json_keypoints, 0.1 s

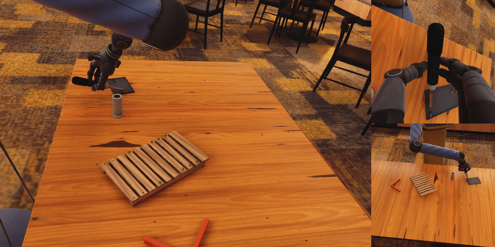R 557 169 72, -33 41 -85, 18 91 37, 23, tips 0 -22 177, 15 23 178, -15 23 178. Base. Camera 274 -962 708, 46 67 -58, 86 -50 10
{"arm": {"points": [596.9, 119.7, 174.2, 553.0, 149.5, 64.4, 560.8, 188.4, 80.2], "thumb": [0.0, -22.3, 176.5], "index": [15.2, 22.9, 177.8], "middle": [-15.2, 23.1, 177.5]}, "base": [0.0, 0.0, 0.000]}

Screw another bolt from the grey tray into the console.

{"arm": {"points": [602.0, 118.2, 176.2, 559.5, 154.8, 69.2, 564.6, 180.2, 79.5], "thumb": [0.0, 0.7, 166.6], "index": [15.2, 4.3, 171.0], "middle": [-15.2, 5.5, 170.9]}}
